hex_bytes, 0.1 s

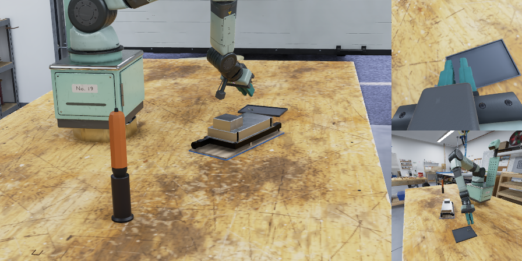R 167 499 2033, 42 64 64, 83 1 -55, 13. Camera 570, -1 30 95, 100 2 0

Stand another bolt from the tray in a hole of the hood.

8017FC7FD8028027F7D3E
